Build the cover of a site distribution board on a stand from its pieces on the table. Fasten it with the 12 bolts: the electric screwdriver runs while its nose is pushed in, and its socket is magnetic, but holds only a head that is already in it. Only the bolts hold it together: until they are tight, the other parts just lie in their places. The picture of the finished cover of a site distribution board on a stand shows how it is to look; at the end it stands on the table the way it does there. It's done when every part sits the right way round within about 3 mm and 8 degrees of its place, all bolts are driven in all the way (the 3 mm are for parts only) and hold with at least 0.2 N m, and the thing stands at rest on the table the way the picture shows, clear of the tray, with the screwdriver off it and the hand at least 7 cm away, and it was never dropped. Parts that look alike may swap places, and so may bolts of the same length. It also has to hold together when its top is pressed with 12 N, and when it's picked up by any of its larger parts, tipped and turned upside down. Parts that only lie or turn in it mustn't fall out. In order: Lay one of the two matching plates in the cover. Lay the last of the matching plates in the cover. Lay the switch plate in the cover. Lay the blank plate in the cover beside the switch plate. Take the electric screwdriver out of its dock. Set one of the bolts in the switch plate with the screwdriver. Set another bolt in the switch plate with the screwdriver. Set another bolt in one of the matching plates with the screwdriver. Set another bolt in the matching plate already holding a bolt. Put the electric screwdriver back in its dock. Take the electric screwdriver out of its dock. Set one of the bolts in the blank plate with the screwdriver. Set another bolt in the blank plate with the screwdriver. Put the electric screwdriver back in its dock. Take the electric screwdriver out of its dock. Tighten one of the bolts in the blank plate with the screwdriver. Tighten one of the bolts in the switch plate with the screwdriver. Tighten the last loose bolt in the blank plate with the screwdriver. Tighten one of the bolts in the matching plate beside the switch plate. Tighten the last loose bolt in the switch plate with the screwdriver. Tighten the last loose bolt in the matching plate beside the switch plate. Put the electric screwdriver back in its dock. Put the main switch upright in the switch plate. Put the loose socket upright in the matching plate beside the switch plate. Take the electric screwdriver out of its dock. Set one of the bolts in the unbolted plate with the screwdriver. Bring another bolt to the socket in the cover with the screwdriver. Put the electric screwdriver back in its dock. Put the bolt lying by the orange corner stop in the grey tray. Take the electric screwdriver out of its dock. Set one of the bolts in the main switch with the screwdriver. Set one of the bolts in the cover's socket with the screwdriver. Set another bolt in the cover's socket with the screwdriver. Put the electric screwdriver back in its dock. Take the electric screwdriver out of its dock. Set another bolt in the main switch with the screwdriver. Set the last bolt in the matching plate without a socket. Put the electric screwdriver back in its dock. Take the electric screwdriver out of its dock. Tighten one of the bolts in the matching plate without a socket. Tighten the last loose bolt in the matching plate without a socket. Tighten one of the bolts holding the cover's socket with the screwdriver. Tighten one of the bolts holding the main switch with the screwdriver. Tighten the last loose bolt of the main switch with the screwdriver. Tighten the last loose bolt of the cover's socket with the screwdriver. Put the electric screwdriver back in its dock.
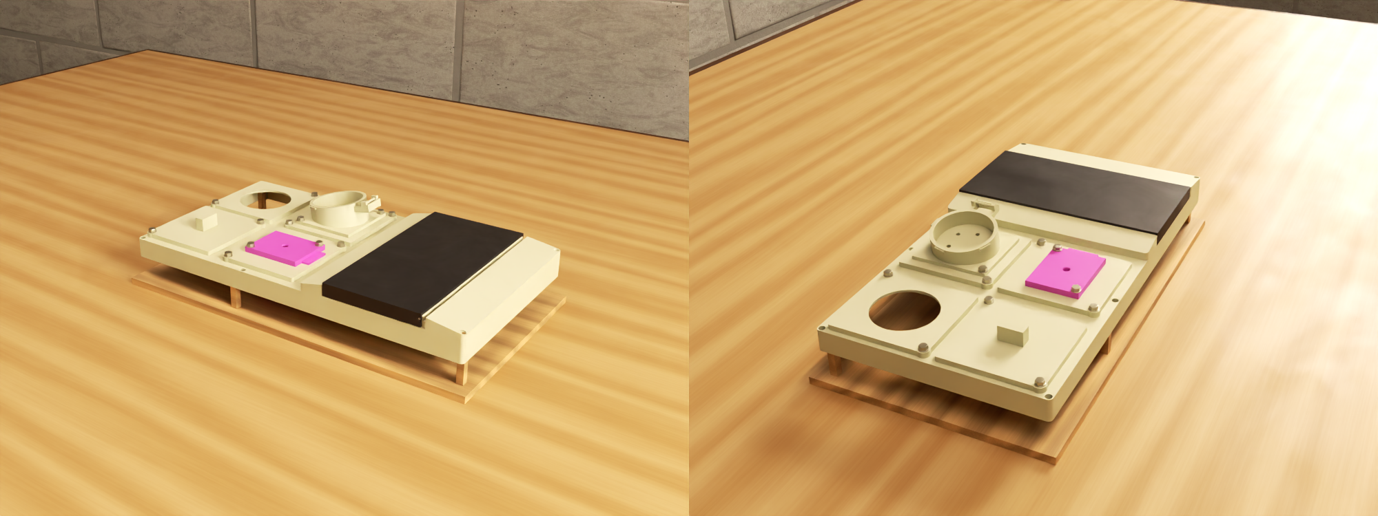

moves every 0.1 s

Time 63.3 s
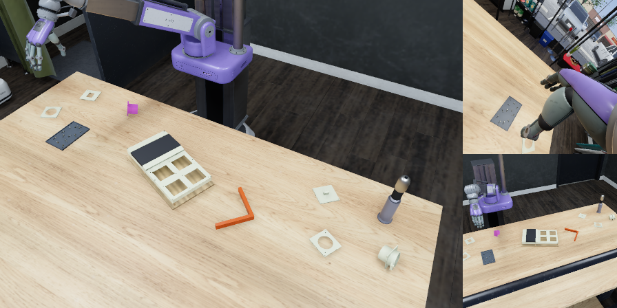C545 R341672537501600501452501412093t515490622i521603619m504605623r487605619l472601598e368634579

R500499501
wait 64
R500498501
R500494501
R501488501
R501482501
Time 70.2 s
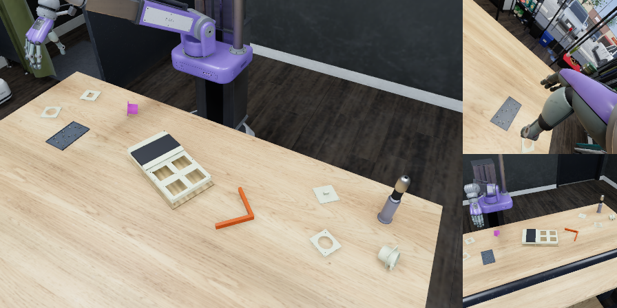C545 R341670537501600501452501412093t515490622i521603619m504605623r487605619l472601598e368632579

R500478501
R500474501e500473500
R500470501e501467501
R500467500e501464501
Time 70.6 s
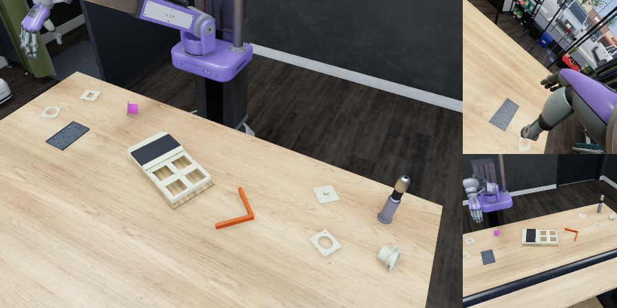C545 R341659537501600501452501412093t515490622i521603619m504605623r487605619l472601598e367622578

R500466500e501462501
R500464501e502460502
R500462501e502458502
R500463501e502458502
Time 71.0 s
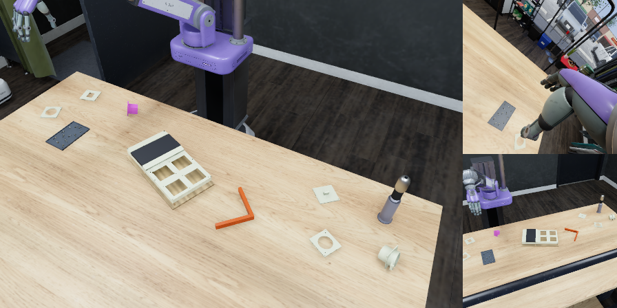C545 R341644537501600501452501412093t515490622i521603619m504605623r487605619l472601598e367607578

R500465501e503459503
R500467501e503461503
R500469501e503463503
R500472500e503466503
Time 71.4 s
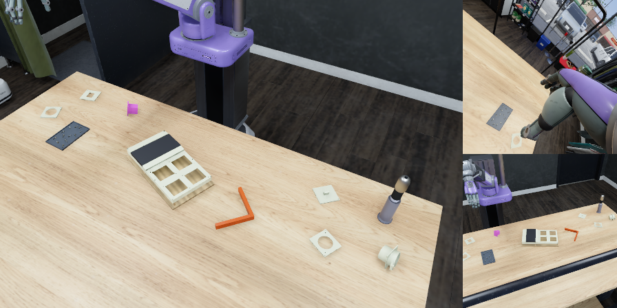C545 R341629537501600501452501412093t515490622i521603619m504605623r487605619l472601598e367593578

R500477500e503470503
R500483501e503475503
R500488501e503481504
R500493501e503486503
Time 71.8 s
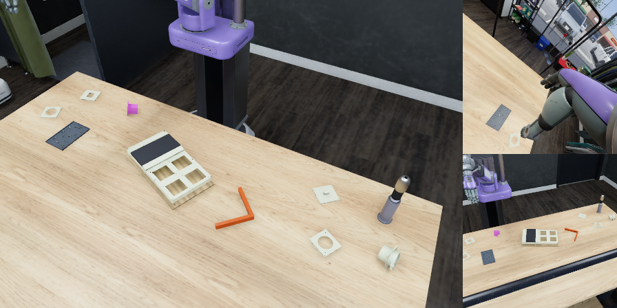C545 R341621537501600501452501412093t515490622i521603619m504605623r487605619l472601598e367585578

Re503492503
Re503494503
Re502495502
Re502495502
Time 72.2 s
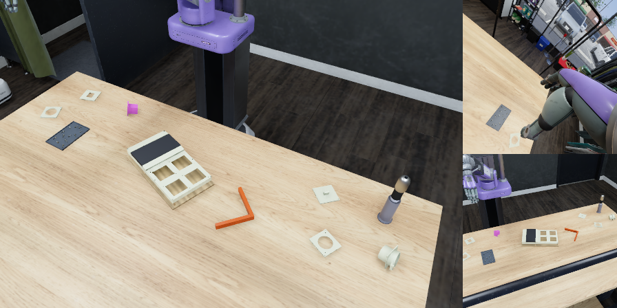C545 R341621537501600501452501412093t515490622i521603619m504605623r487605619l472601598e367584578

hold
hold
hold
hold
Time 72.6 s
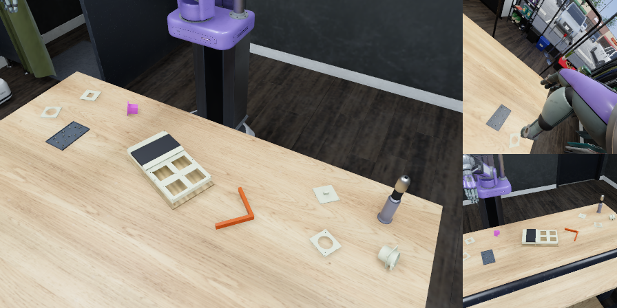C545 R341621537501600501452501412093t515490622i521603619m504605623r487605619l472601598e367584578

hold
hold
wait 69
Ri499500500m500494501r500499500
Ri497500500m500474499r500482503l500494503
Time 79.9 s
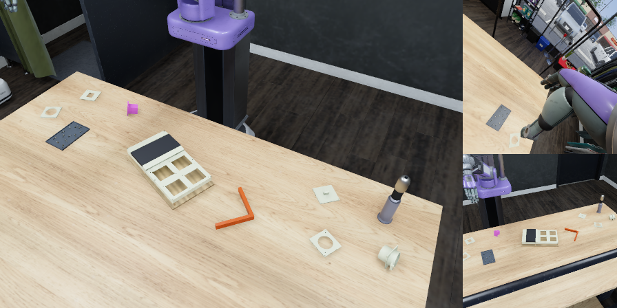C545 R341621537501600501452501412093t515490622i521603619m504601624r487604620l472601599e367583578

Ri495500500m501447484r501452496l501474507
Rm502443468r502438475l507445495
Rm502461467r503450462l509442475
Ri499500500r503474464l507463469
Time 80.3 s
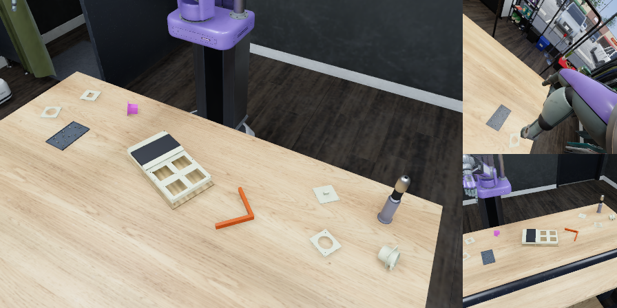C545 R341621537501600501452501412066t515490622i516603619m506539592r490536592l479540588e367583578

Rm501495491r501492484l503486478
Rr501498496l503496489
Rr500499497l502498495
R500501502500501500500r500499495
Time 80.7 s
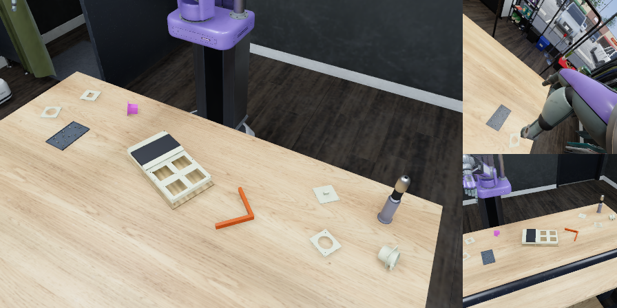C545 R341621537501600501452501412065t515490622i516603619m506536587r491532581l482533572e367583578

R499504503499503500500t500501500i500499500
R497508504499507500500t500504501i500497501m500500499l500500499
R496513506498510501500t500509502i500492502m500499497r500499496l501499498
R495518508498514501500t500517502i500485503m500498496r501499496l501499496
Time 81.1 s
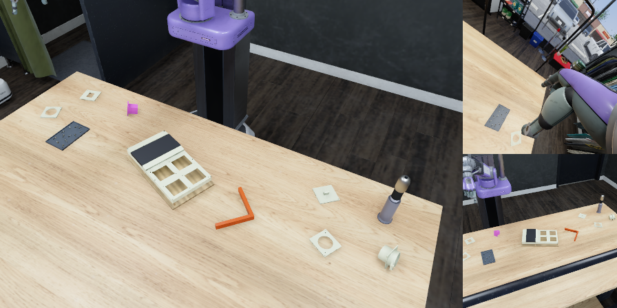C545 R340626539500600498442499419055t515496623i516597620m507536585r491531577l482532569e369587580

R495523509498517501500t500521501i500481503m500498496r501499496l502499496
R494525509497519501500t500497498i499504499m500501502r500501501l500501502
R494526509497519501500t500492498i499508499l500501502
R493526510497519501500l500501502
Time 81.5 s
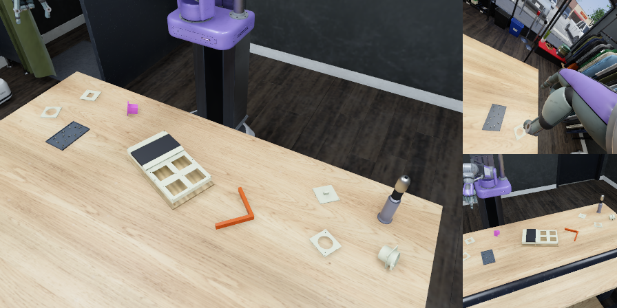C545 R337637542499600495422496438051t515500623i515595621m507536586r491532577l482532569e373598581

R492524510497519501500t500499499i500499500r500500501l500500502
R492525510498519501500
R493525509498520501500i500501500
R494526509497520502500t500503500i500499500
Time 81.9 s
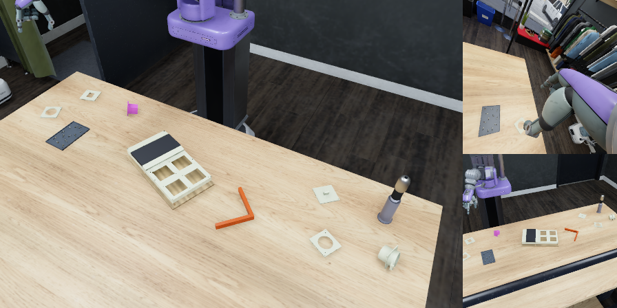C545 R333648546496600492407493463050t515501622i515595621m507536586r491532579l482532570e377608581

R494527509497519502500i500493501r500500499
R494527510497519501500t500510500i500486501m500499498r500499497l501500498
R493526511498520501500t501517500i501480499m500498496r500499496l501499496
R493525511498520501500t501525498i502475495m500498496r500499496l502499496
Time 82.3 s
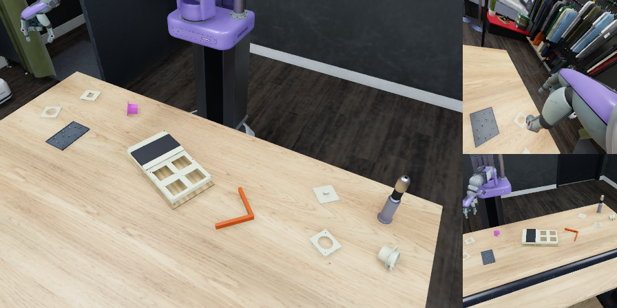C545 R330660550491599490401490492026t516514622i516576621m507535584r492531576l482531567e379619579

R493526510498519501500t501521497i502481493m500498496r500499496l502499496
R493526509497519501500t501515497i502488493m500498496r500499496l502500496
R494525509497519501500t501508498m500499496r500499496l501499496
R493525509497520501500t500502500i500501498m500499496r500499496l501499496
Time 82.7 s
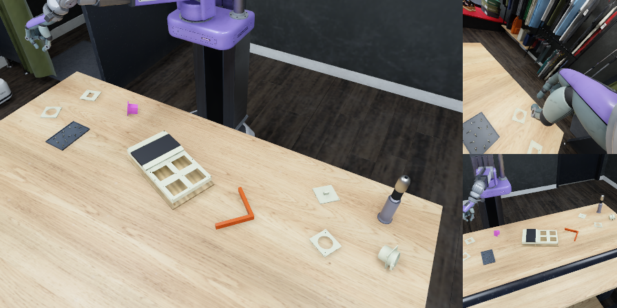C545 R327671554487598488403489521000t517533619i518560614m507533579r492530572l484530562e379629576

R492526509498520501500t500502499i500501498m500499496r500499496l500499496
R492526509498519500500t500475501i498520500m500501503r500501503l500501503
R493526508497519500500t501491489i499507492l499503510
R493526509497520501500t500496484i500506492m500503509l499502510
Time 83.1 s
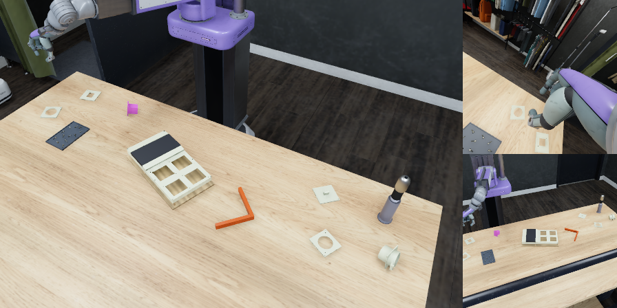C545 R324682557482598489413490548015t517522614i517571609m507533581r492530574l483531566e376639572

R492526509498520501500t500500491i500506498m500503507r499501505l499502507
R492526509498519501500t498498498i500501498l499501502
R493526509497519501500t499502497i500497498l500501502
R493526510497519501500t500500496i500499497
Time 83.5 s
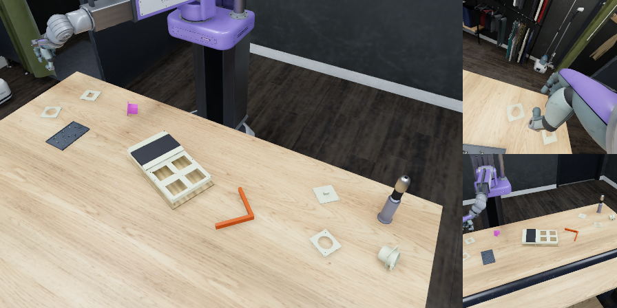C545 R320694561478597491431491572015t516524606i517571606m507536586r491531579l482532570e372649568

R492526510498519500500t500501497i500499499
R492526510498519500500t501500499
R493526510497519500500
R493527510497520501500
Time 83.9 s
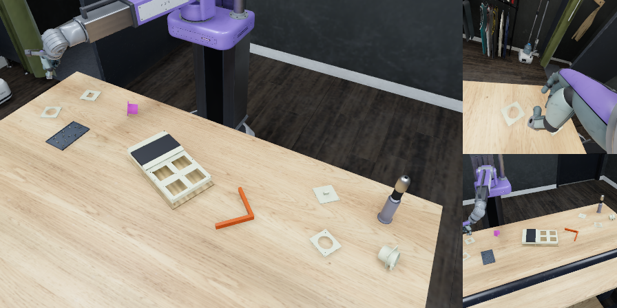C545 R317706565475597494454494589015t517524604i517571605m507536587r491531579l482532570e364658564

R492526509497520501500t501504499i501496499m500500499r500500498l500500499
R493526509497519500500t501509498i502491497m500499496r501499496l501499497
R493525509497519500500t501512496i502487495m500498496l501499496
R493526509498518500500t501513495i502487494m500498496r500499496l502499496
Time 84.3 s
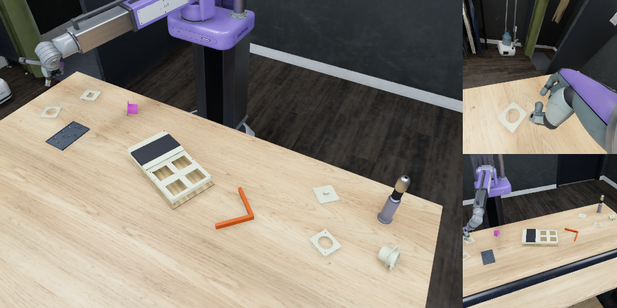C545 R314717569472596498481497598000t518534601i519560601m507535583r492530575l482531567e356668562

R493527508498516500500t501511496i502490496m500498496r500499496l502500496
R493531508498513500500t500504500i500497500m500499496r500499496l502500496
R494534507498510500500t499491504i498509506m499503505r500501503l499501506
R495535507499506500500t499490505m499503505r500501503
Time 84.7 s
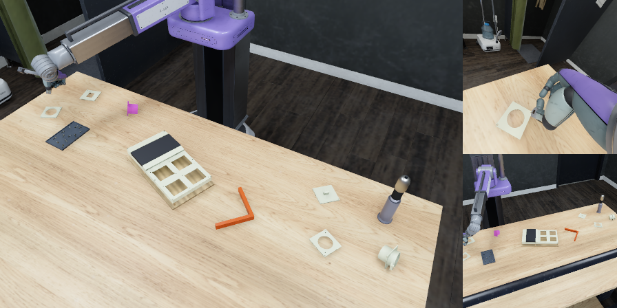C545 R311731572472596500499499600000t518536602i519560603m506535583r492530575l483531566e348679561

R497531506500503500500r500501503
R498523505m500501502r500501502
R499514503
R500506501
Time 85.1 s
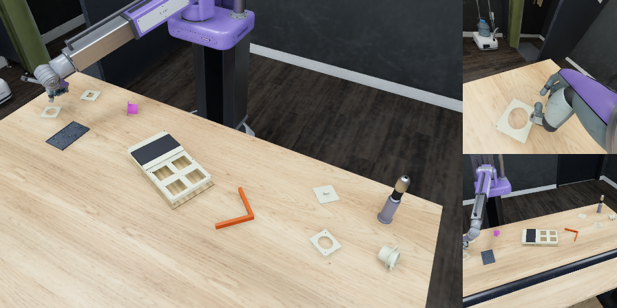C545 R310741573472596501501499600004t518532604i518564605m506537586r492532578l482532570e346688562

Rm500500501
hold
R500499501
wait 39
R500500501
R499502501
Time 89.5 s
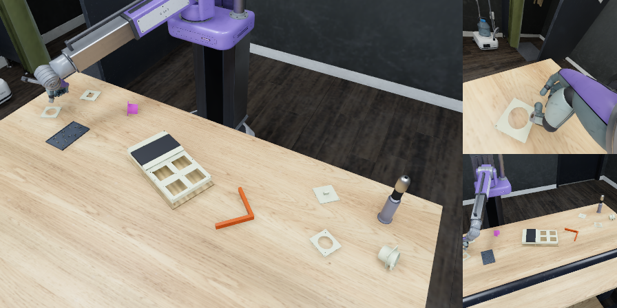C545 R310741574472596501501499600004t518532604i518564605m506537587r492532578l482532570e346689562

R497506501
R493512501
R490517501500501500500
R490519500
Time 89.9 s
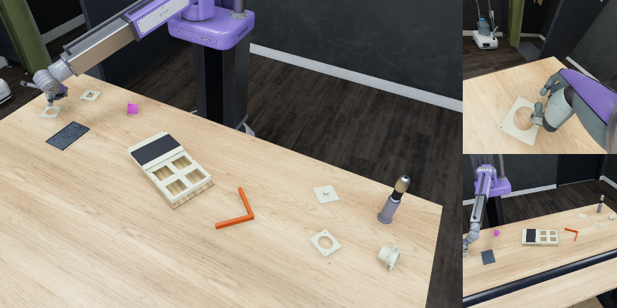C545 R307747574472596502502499600004t518532604i518564605m506537587r492532578l482532570e343693561

R491519500499501500500
R493516501
R496512502
R499507501
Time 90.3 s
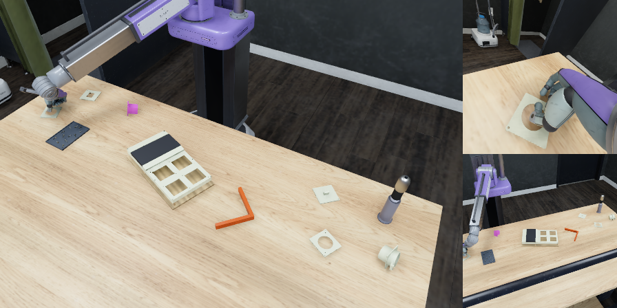C545 R304754574472596501502500600004t518532604i518564605m506537587r492532578l482532570e340700561

R500504501
hold
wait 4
R500500500
R500501500
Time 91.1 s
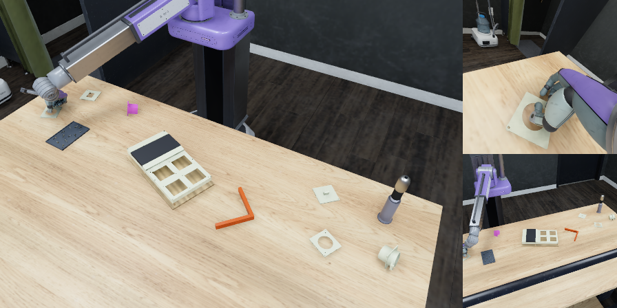C545 R304755574472596501502500600004t518532604i518564605m506537587r492532578l482532570e340701561

R501501500
R501502501
R500502501
R500502501
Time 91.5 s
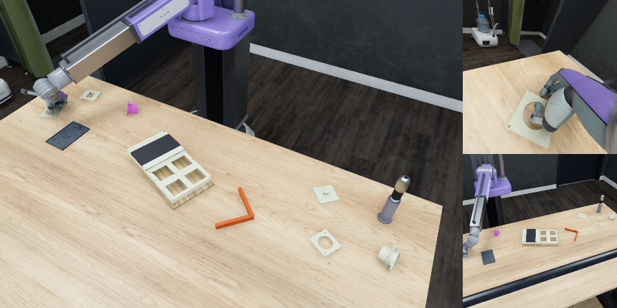C545 R304756574472596501502500600004t518532604i518564605m506537587r492532578l482532570e340702561

R500501500
R500501500
R500499501
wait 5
Rt500502500i500498500
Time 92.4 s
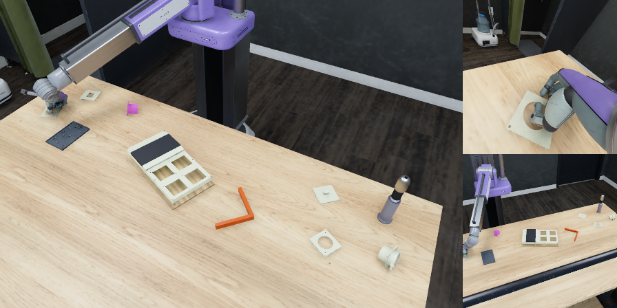C545 R304756574472596501502500600004t517532604i518564605m506537587r492532578l482532570e339702561

Rt500505500i501495499
R501500500
Ri501495499
R500501501t500499499i500499499r500500499
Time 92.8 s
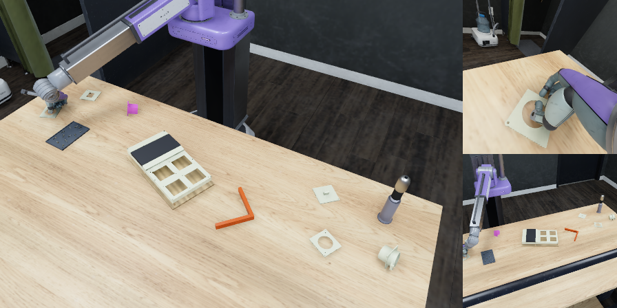C545 R304756574472596501502500600000t518535604i519560604m506537587r492532578l482532570e340702561

R500501501t500501498i500497498m500498497r500499496l501500497
Rt500502498m500498496l501499496
Rt500504499i500496499m500498496r500499496l502499496
Rm500498496r500499496l501499496
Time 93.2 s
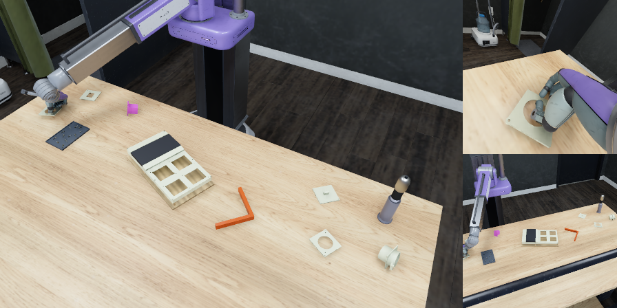C545 R304756574472596501502500600000t518536603i519558603m506534582r492531574l483531566e340702561

Rt500503499i500497499m500498496r500499496l501499496
Rt500504499i501496499m500499496r500499496l501500496
Rm501499496r500499496l501500497
Ri501496498m501499496r500499496l501500498
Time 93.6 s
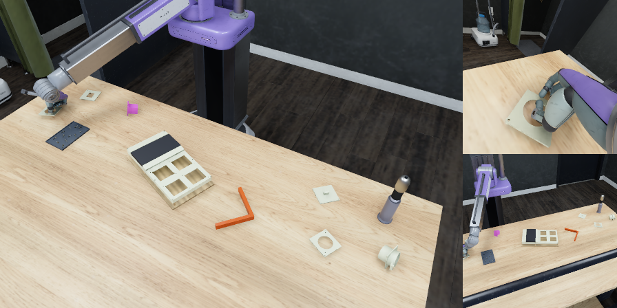C545 R304756574472596501502500600000t518537603i519558604m507533577r492529570l483530561e340702561

Rm500499496r500499496l500500498
Rm500500497r500500496
Rm500500497
R500500501
Rr499500497
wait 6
R500499500
R500497501
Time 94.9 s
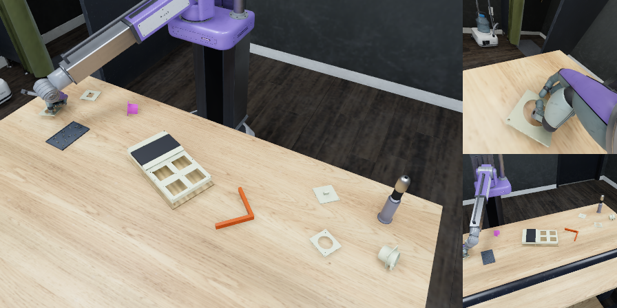C545 R304756574472596501502500600000t518537603i519558604m507532573r492529566l483530559e340702561

R500493501
R500490501
R501490500
R501492500
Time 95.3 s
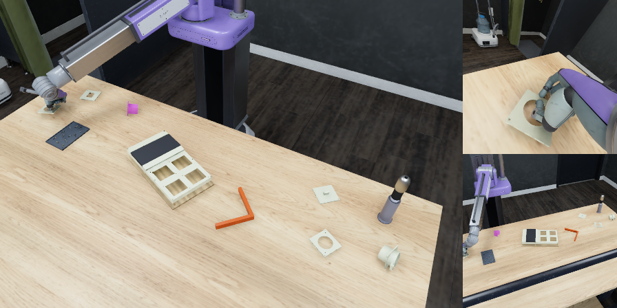C545 R304753574472596501502500600000t518537603i519558604m507532573r492529566l483530559e340700561

R500494500
R500497501
hold
hold
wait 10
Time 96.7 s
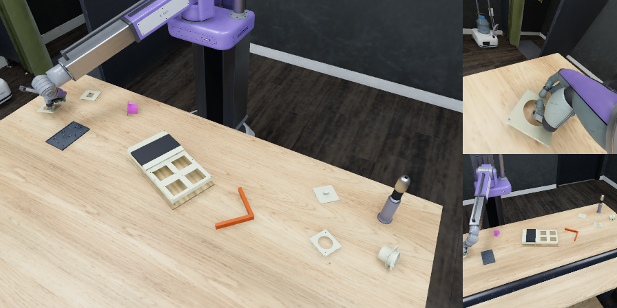C545 R304752574472596501502500600000t518537603i519558604m507532573r492529566l483530559e340699561

Rt501502499
hold
hold
Rt500502499
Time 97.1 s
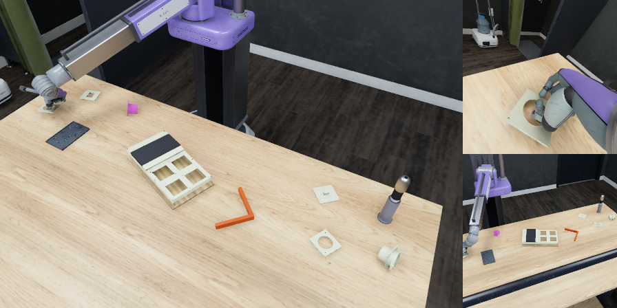C545 R304752574472596501502500600000t518537603i519558604m507532573r492529566l483530559e340699561

hold
hold
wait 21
R501495500
R502490499
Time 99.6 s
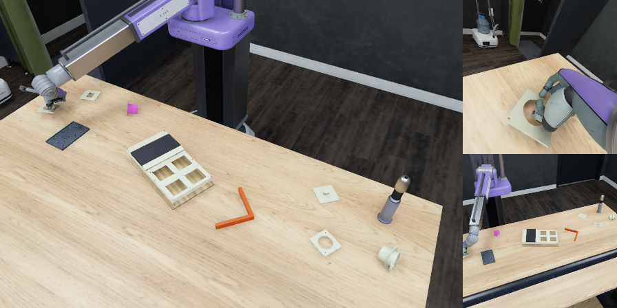C545 R304751574472596501502500600000t518537603i519558604m507532573r492529566l483530559e340698561

R505482497
R507474496i500495497
R509466493
R512462490500499501500i501495497
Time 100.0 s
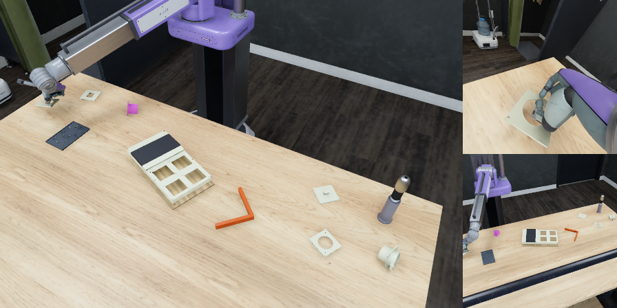C545 R307741571472596501502500600000t518537603i519558604m507532573r492529566l483530559e342689560

R516465486501496501500
R521470483501493501500
R526479477501489501500
R531487474501486501500
